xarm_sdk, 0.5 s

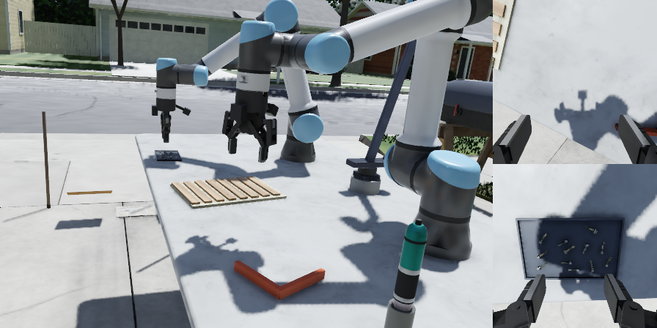R 623 -462 86, -1 0 -100, 5 100 -1, 60. L 528 262 203, 0 -1 -100, -54 84 -1, 85. Camera 846 1185 443, -31 -91 -26, -95 31 7
right.set_servo_cartesian([622.6, -462.2, 85.9, -179.7, -0.8, 177.0])
right.set_gripper_position(601)
left.set_servo_cartesian([527.6, 261.6, 203.0, -179.7, 0.0, -147.3])
left.set_gripper_position(847)

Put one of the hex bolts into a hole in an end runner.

right.set_servo_cartesian([622.2, -462.4, 86.1, -179.7, -0.6, 177.0])
left.set_servo_cartesian([491.5, 365.8, 225.9, -180.1, -0.1, -171.9])
left.set_gripper_position(850)
